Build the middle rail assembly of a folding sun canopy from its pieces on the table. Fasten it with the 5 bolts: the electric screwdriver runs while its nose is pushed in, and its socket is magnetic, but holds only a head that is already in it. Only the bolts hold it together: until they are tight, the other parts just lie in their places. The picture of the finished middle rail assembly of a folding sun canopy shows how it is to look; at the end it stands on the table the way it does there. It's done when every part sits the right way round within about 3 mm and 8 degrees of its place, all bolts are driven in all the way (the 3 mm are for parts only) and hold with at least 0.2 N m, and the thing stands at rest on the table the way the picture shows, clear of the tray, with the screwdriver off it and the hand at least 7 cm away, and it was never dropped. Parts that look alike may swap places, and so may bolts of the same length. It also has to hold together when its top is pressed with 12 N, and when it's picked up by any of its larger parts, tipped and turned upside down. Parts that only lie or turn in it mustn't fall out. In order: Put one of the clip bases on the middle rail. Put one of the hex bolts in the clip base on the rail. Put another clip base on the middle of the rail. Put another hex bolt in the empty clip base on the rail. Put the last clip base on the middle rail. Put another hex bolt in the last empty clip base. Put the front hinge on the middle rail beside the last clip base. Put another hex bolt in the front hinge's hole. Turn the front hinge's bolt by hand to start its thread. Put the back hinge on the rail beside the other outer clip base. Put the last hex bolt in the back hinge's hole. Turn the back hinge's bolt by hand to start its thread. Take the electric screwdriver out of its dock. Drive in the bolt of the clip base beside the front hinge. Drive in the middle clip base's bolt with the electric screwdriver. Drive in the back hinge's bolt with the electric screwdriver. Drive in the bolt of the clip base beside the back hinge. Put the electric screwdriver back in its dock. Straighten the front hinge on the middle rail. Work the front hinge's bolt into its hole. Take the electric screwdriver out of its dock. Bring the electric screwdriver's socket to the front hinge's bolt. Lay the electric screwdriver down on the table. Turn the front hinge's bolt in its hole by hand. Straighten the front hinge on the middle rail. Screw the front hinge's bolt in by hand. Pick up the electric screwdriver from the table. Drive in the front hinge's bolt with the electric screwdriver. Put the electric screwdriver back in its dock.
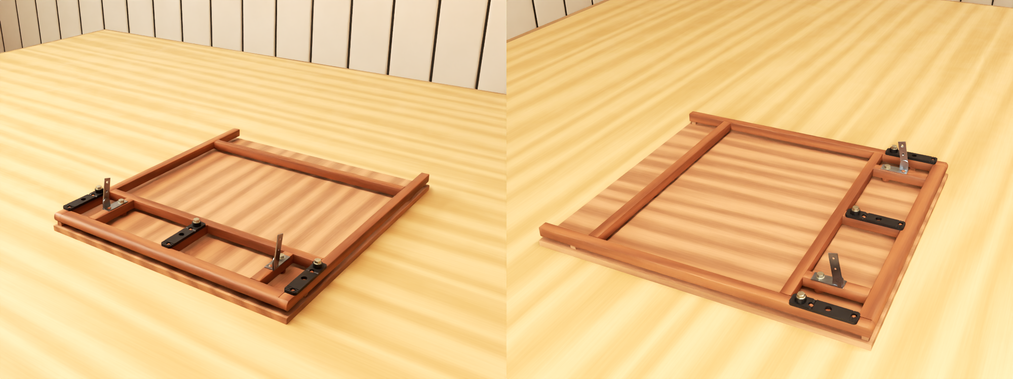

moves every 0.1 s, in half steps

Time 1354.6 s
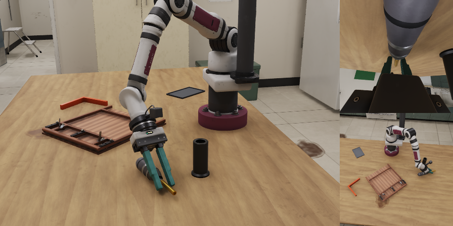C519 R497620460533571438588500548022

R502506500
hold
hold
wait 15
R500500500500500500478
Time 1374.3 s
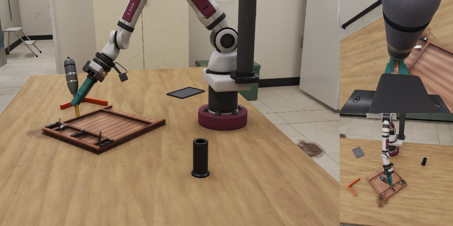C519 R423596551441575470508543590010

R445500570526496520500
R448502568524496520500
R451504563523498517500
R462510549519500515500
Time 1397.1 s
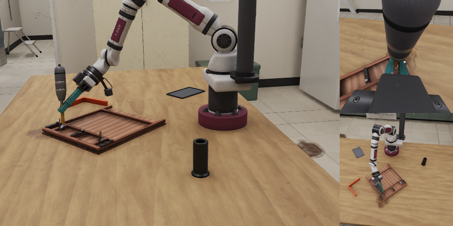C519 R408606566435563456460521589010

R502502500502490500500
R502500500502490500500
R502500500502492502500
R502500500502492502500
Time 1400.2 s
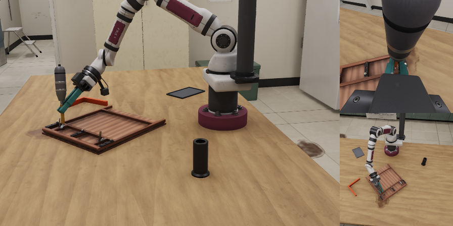C519 R408606566443560444442519579010

R502502500502490502500
R502502500502490502500
R502502500502490500500
R502502500502492500500
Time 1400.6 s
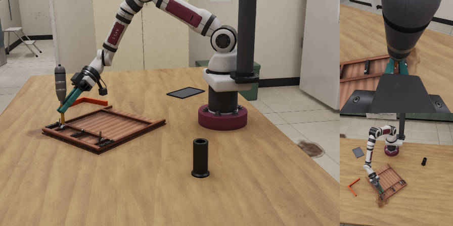C519 R408606566446559440436518575010

R502502500502494500500
hold
hold
hold
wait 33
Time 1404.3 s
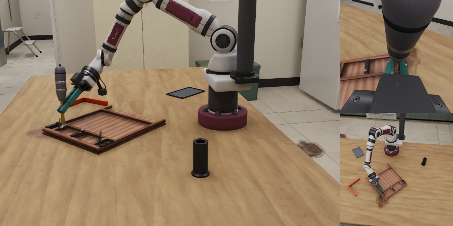C519 R409606566447559439434517574010

R500502500502496500500
R500502498502492500500
R500502498502490500500
R500502498502490502500
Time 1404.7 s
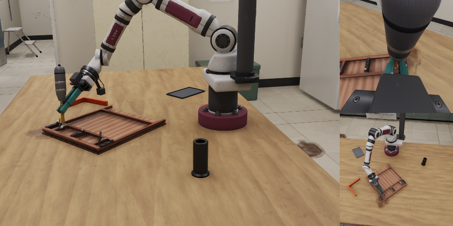C519 R409606566450559436430516570010

R500502500502490502500
R500502500502490502500
R500502500502492502500
R500502500502494502500
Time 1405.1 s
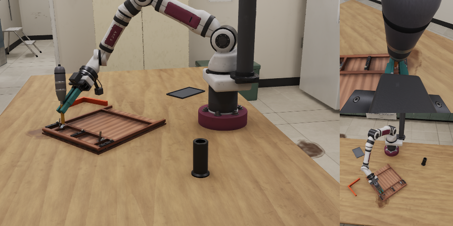C519 R409606566453558433426515565010

hold
R500502500500498500500
hold
hold
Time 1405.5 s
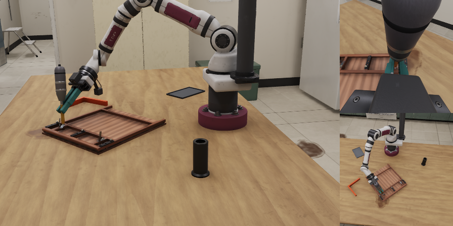C519 R409606566454557432425515564010

hold
hold
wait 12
R500502500502498500500
R500502500502494500500
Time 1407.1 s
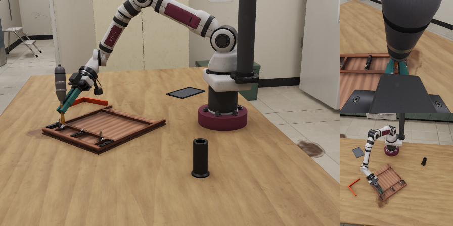C519 R409606566455557432424515563010

R500502500502490502500
R502502500502490502500
R500502500502492502500
R500502500503492503500
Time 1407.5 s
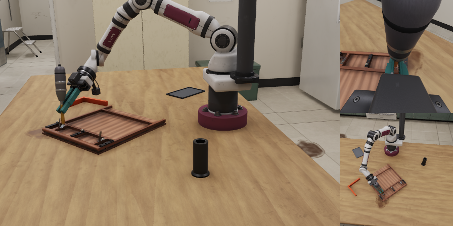C519 R409606566459557429419514558010

R500502500503490503500
R500500500502490502500
hold
hold
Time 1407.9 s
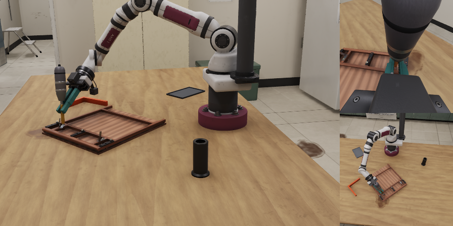C519 R409606566462557427416513553010

hold
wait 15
R500500500502498500500
R500502500502494502500
R500502500502492502500
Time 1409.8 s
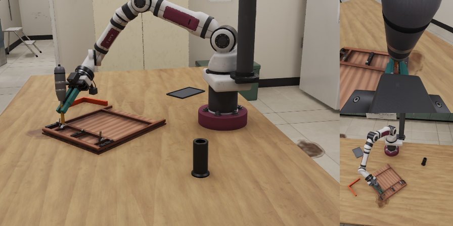C519 R409606566464556426415512551010

R500502500500492502500
R500502500502492502500
R500502500501490504500
R500502500501490504500
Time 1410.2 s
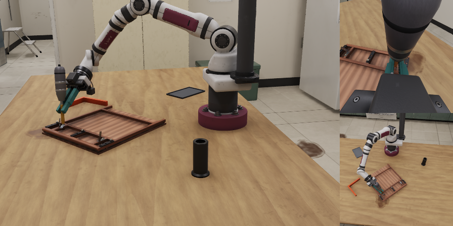C519 R409606566468556423411511545010

R500502500502492502500
R500502500502494502500
hold
hold
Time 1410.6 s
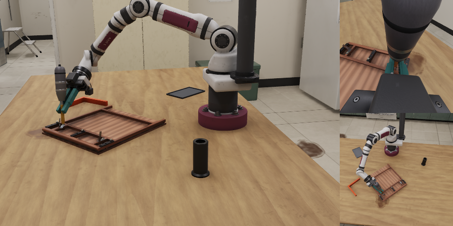C519 R409606566470555422409510541010

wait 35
R498504498
hold
hold
hold
hold
hold
hold
hold
hold
hold
hold
hold
hold
hold
hold
hold
hold
hold
hold
hold
hold
hold
R500504498500504500500
R500504498500508498500
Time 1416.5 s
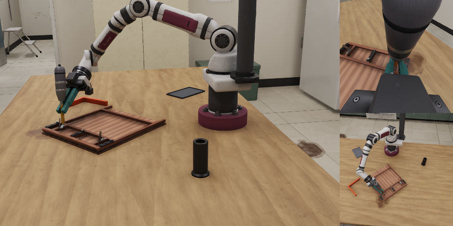C519 R409606566470555422410510542010

R500504498500510498500
R500504498501508496500
R500504498501508496500
R498504498501508496500
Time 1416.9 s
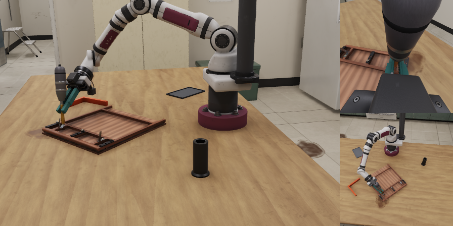C519 R409606566465556425413511548010

R498504498500510498500
R500504498500508498500
hold
hold
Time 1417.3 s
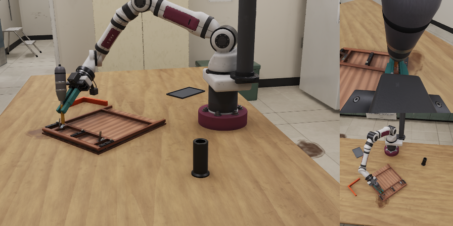C519 R409606566462556426416512553010

hold
hold
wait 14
R500504498500504498500
R500504500500508498500
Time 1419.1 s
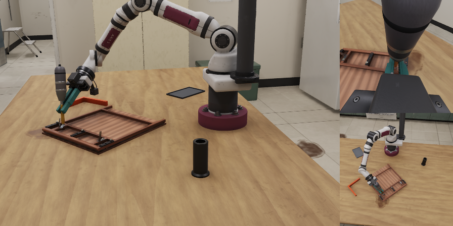C519 R409606566461556427417513554010

R500504500501510496500
R500504500501510496500
R500504500503510497500
R500504498503508497500
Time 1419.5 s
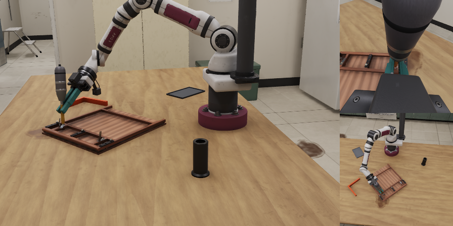C519 R409606566457557430421514560010

R500504498501508496500
R500504500500508498500
R500504500500506498500
hold
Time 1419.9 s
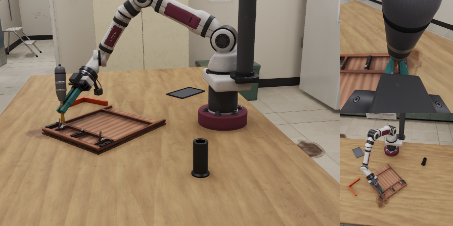C519 R409606566454557432424515564010

hold
hold
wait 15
R500504498502504498500
R500504498503508497500
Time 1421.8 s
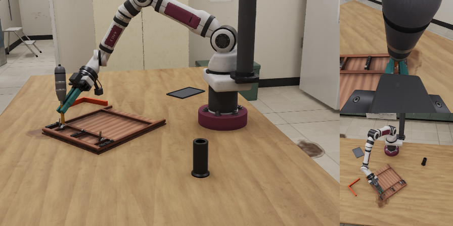C519 R409606566453558433426515565010

R500504500503510497500
R502506500501510496500
R502504500501510496500
R502504498503508497500
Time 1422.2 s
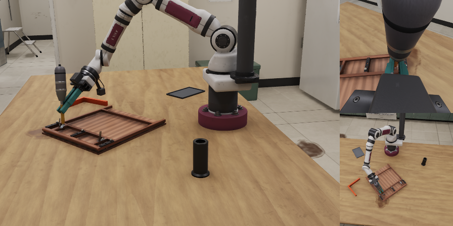C519 R409606566449558437431516571010

R500504500503508497500
R502504500501508496500
hold
hold
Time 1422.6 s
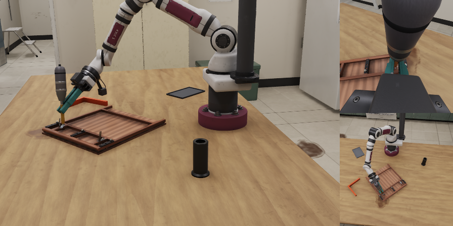C519 R409606566447559439434517574010

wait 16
R500504500502502498500
R500504498501506496500
R498504498501510496500
R500504498501510496500
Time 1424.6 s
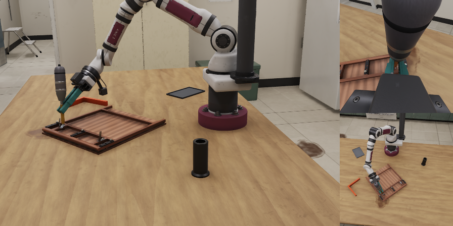C519 R408606566445560441438518576010

R498504498500508498500
R500504498500508498500
R498504498500510498500
R498504498501510496500
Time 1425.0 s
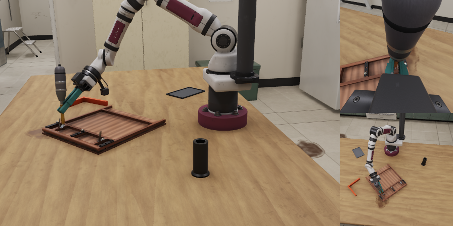C519 R408606566442561445443518580010

hold
R500504498
hold
hold
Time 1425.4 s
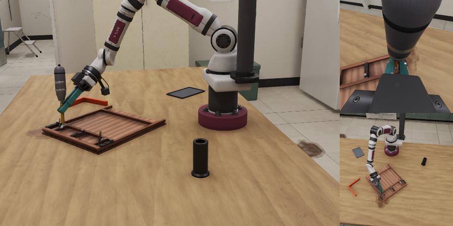C519 R408606566442561447445519582010

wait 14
R500504498500502500500
R498504500500506498500
R498504500500510498500
R500504498500510498500
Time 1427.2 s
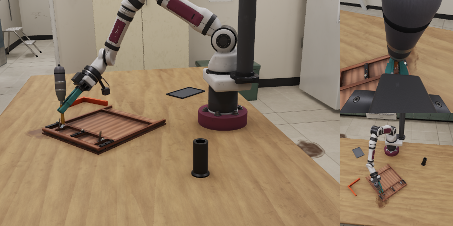C519 R408606566440562449449520584011

R500504498500510498500
R500504500501508496500
R500504500499508496500
R500504500500510498500
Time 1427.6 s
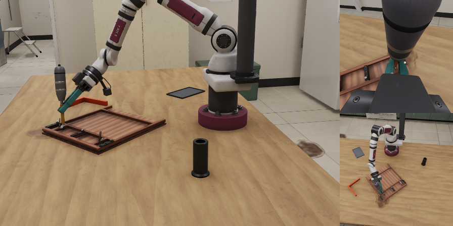C519 R408606566438562453455521587010

R500504500500508498500
hold
hold
hold
hold
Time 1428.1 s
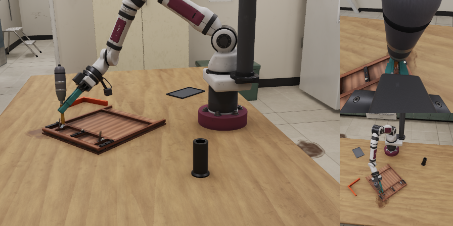C519 R408606566437563455458521588010

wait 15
R500504498502502498500
R500504498500506498500
R500504498500510498500
R500504500500510498500
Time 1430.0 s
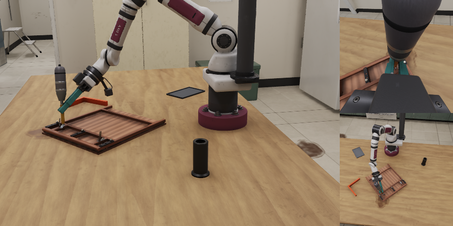C519 R408606566435563457462521590010

R500504500501508496500
R500504498501508496500
R500504498501510496500
R500504500498510498500
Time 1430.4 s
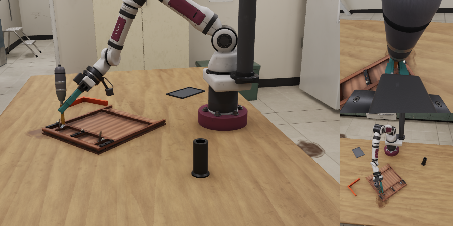C519 R408607567434565462468521592010

R500504500498506498500
hold
hold
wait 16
R500504498502502498500
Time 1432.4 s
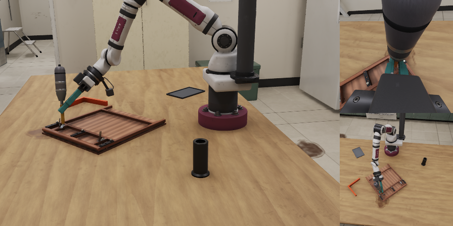C519 R408607567433565463471523593010

R500504498502506498500
R500504498500510498500
R500504498498510498500
R500504498501508496500
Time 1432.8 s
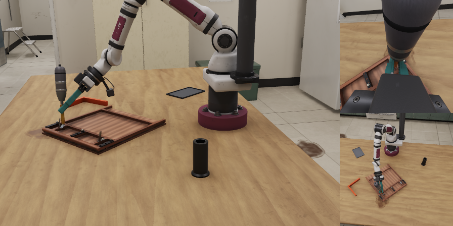C519 R408607567432565468477522595010

R500504498501508496500
R500504498498508498500
R500504498498508498500
R500502498500506498500
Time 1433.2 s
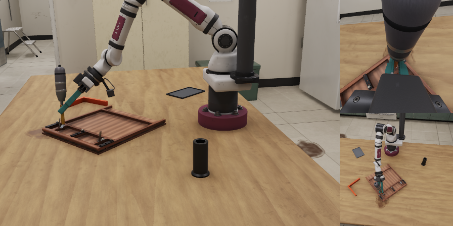C519 R408607567431567472483523596010

hold
hold
hold
hold
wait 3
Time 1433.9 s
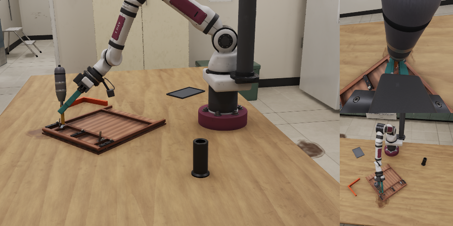C519 R408607567431567473485522596010

hold
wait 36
R500504500498500500500
R500506500
hold
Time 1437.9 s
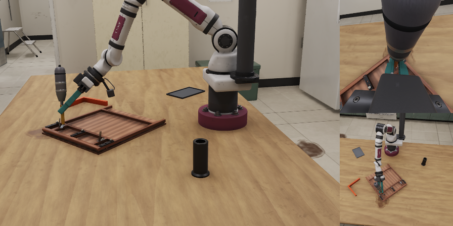C519 R408607567431567473485523596010

hold
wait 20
R500506498500498500500
R500506498502496500500
R500506498502494502500
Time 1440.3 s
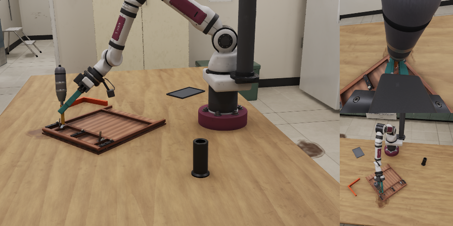C519 R408607567431566472483523596010

R500506498500492502500
R500506498500492500500
R500506498502492500500
R500504498502492500500
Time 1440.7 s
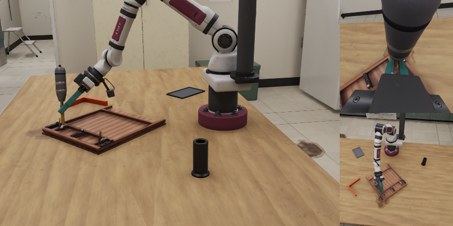C519 R408607567431565469478522595011

R500504498500492500500
R500504498500494500500
hold
hold
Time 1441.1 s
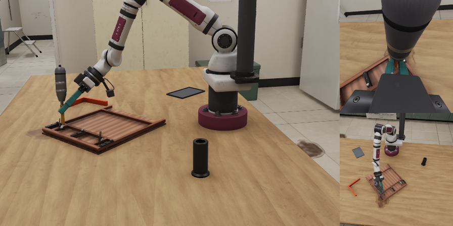C519 R408607567432565466474522594010

hold
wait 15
R500504498500496500500
R500506498500494500500
R500504500500494502500
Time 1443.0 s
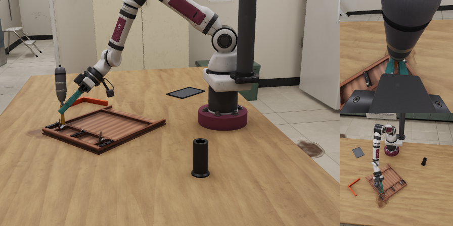C519 R408607566433565464472523593010

R500504500502494502500
R500504500502492502500
R498504500502492500500
R498504500500492500500
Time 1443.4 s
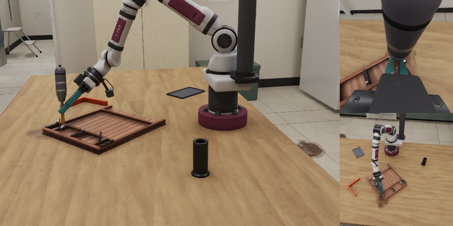C519 R408607566434564461467522592009

R500504500502494502500
R500502500500496502500
hold
R498502502
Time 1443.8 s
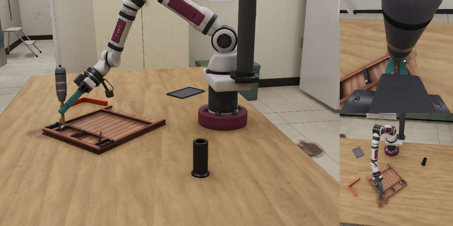C519 R408607566434563459464522591009

hold
hold
hold
hold
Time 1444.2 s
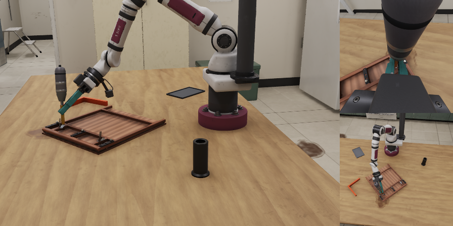C519 R408608566434563459464522591009

hold
hold
hold
hold
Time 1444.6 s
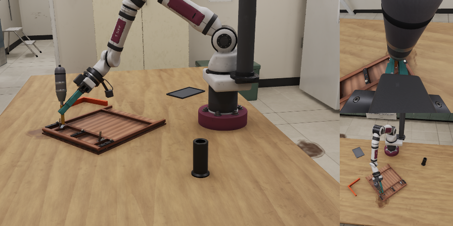C519 R408608566434563459464522591009

hold
hold
hold
hold
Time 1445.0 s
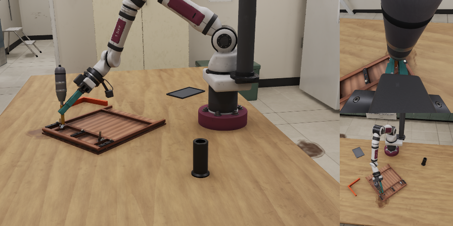C519 R408608566434563459464522591009

hold
hold
R500500500
hold
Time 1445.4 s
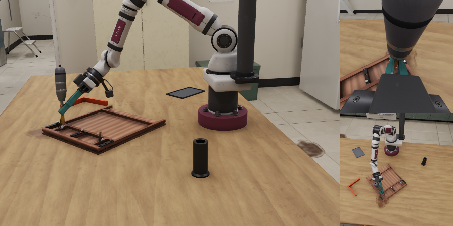C519 R408608566435563458464522591009

hold
hold
hold
hold
